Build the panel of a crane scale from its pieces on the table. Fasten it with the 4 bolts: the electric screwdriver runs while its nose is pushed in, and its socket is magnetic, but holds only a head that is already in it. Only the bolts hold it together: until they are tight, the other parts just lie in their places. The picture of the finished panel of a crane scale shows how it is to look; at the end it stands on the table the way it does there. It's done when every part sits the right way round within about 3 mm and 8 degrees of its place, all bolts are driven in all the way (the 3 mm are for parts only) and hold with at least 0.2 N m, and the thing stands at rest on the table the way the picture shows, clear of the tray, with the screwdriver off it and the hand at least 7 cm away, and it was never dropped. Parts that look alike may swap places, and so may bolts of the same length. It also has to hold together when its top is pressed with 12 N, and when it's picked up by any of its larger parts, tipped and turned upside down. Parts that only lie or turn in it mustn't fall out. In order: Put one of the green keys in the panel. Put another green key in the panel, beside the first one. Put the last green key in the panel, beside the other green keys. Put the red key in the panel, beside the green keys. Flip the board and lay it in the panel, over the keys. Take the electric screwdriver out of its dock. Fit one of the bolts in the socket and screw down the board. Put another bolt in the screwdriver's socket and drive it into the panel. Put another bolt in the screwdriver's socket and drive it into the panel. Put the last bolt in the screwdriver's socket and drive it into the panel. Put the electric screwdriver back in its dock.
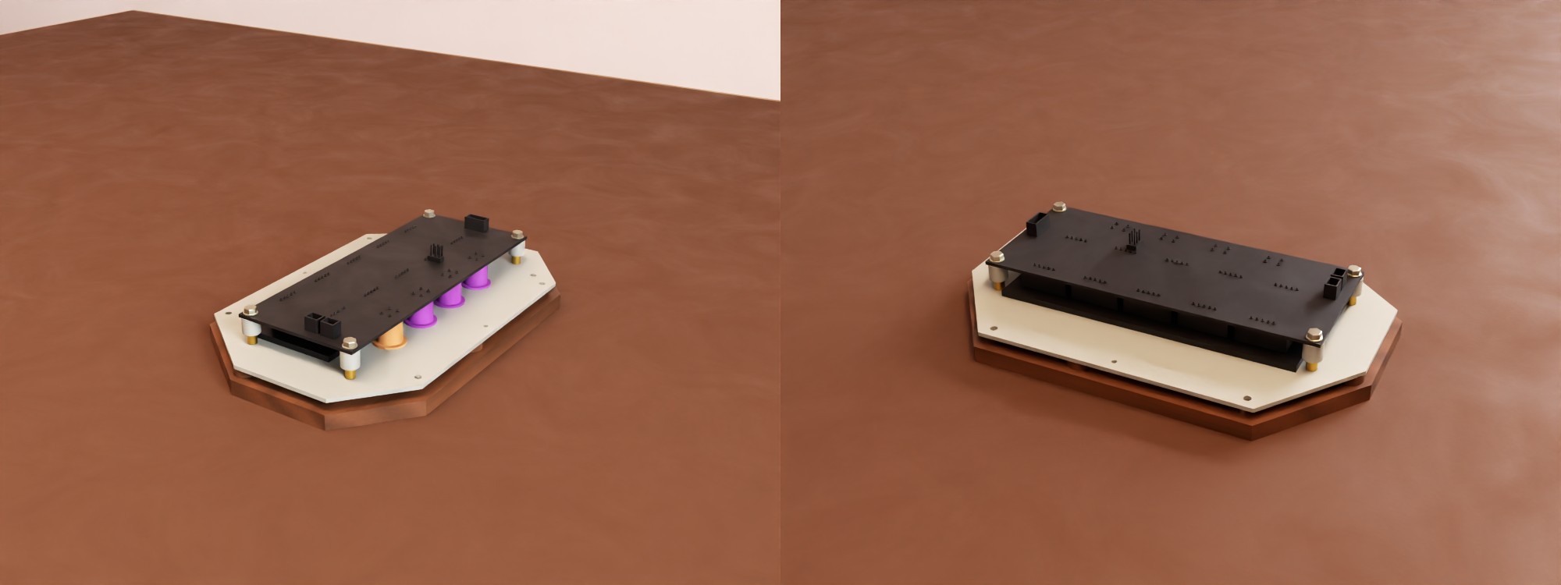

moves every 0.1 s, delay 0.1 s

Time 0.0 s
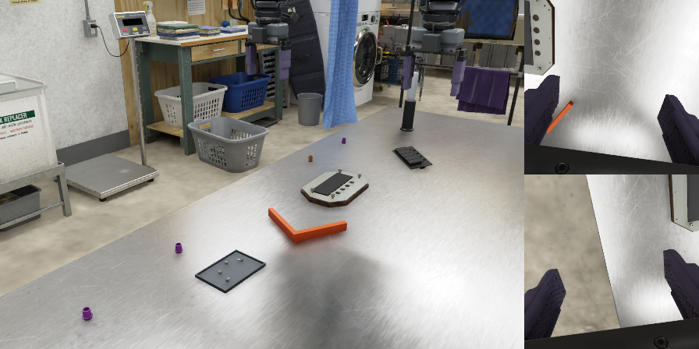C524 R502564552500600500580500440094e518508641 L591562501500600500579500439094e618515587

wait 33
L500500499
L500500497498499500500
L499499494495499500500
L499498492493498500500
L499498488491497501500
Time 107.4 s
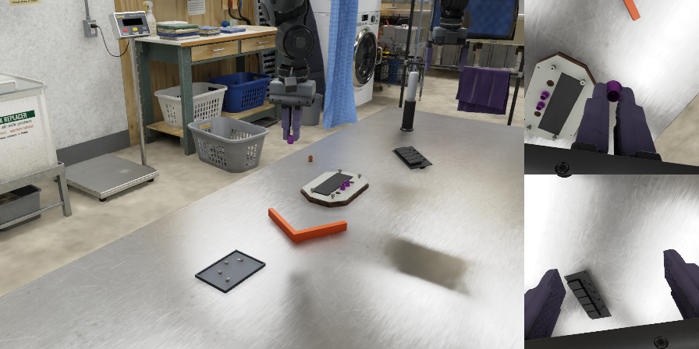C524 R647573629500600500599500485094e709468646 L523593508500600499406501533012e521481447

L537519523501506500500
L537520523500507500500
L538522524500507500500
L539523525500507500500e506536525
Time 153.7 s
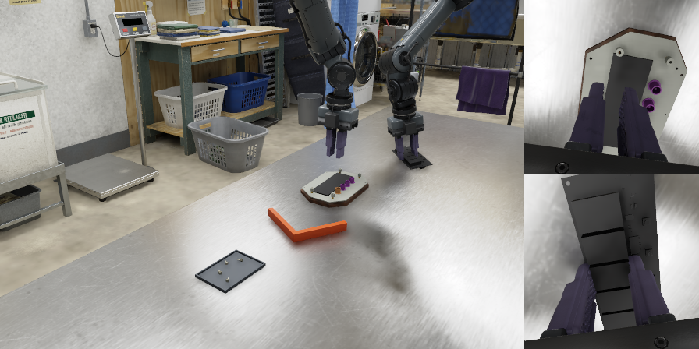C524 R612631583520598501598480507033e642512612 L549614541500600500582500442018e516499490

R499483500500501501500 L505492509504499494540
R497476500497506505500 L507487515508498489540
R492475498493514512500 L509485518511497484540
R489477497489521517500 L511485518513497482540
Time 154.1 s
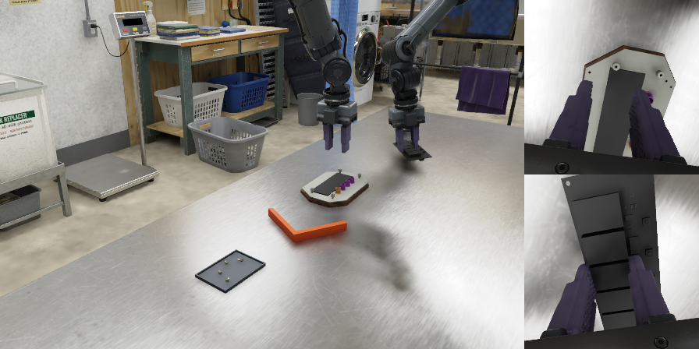C524 R610622582511599495599489498033e648507622 L551610546515598511583494444052e515496485

R485479496486524519500 L512485518513497481528
R482481495483525519500 L511485517513497480500
R481483496481524518500 L509484516513497480500
R480485497479524517500 L509484515513498480500
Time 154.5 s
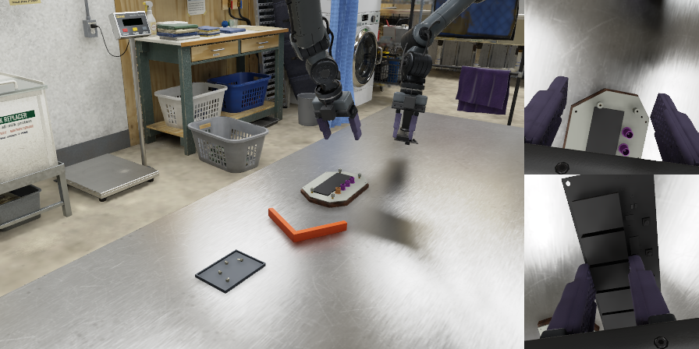C524 R601613580474592470589511457033e672508633 L556602555544584533581479446080e515495476

R479485497477523515500e542510501 L509484515513498480500
R479484498475521514500 L509484514513497479500
R478483498474520514500 L507484514512498479500
R479484497472518513500 L507484514512498479500
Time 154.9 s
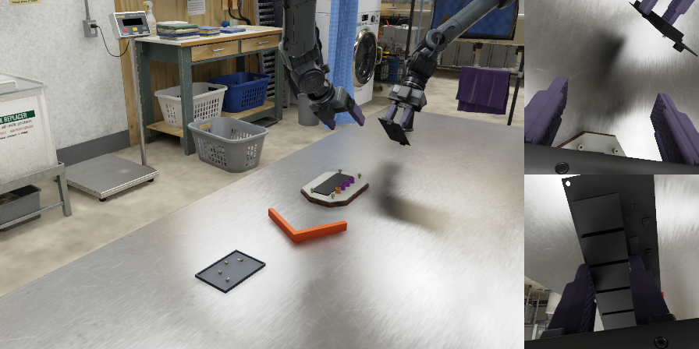C524 R593607579448572454571507430033e688513632 L560596560563562547575467443080e516497474

R480484498470516511500 L508483515512498479500
R480483498469515510500 L508483514512499480500
R479482497468513510500 L507481515512499480500
R479481497468510509500 L506480515511499480500
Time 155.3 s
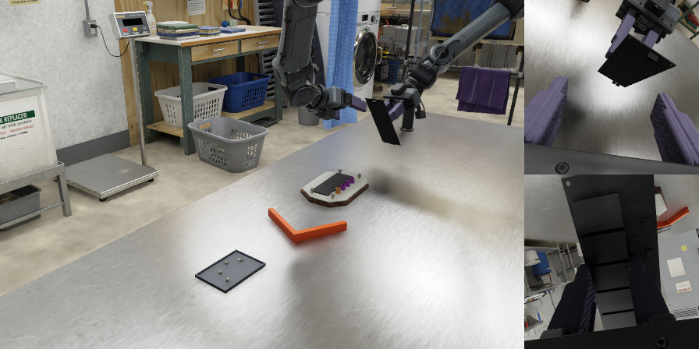C524 R583598578426533441554475419033e693522624 L563587568577527558563455437080e519504476

R479480499469507508500 L505481514510499481500
R480480500473505507500 L505483513508499484500
R484482500479503506500 L506486512506500488500
R489487500486502504500 L505489509505500492500
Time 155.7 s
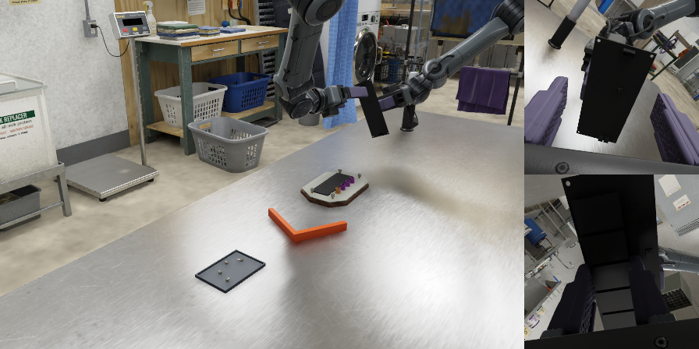C524 R575589578421503439552452430033e689530615 L565580574580503560553450432080e524512479

R494494501493501502500 L502494505
R498498500 L500499502501500498500
hold
hold
